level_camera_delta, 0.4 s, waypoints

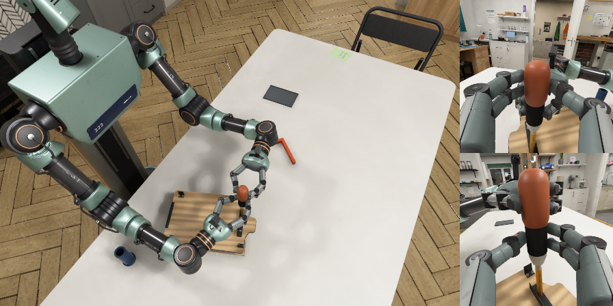R -10 882 405, 66 1 75, 75 1 -66, 22, tips 0 -20 145, 12 20 146, -12 20 146. L -1 835 417, -37 0 -93, -93 -2 37, 28, tips 0 23 145, 12 -22 146, -12 -22 146. Base. Camera 1088, -4 83 56, 100 5 0

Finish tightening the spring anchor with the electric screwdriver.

R500500500500500500485t500532483i500472487m500474489 L500500500500500500485t500468485i500526489m500527488 B500500500
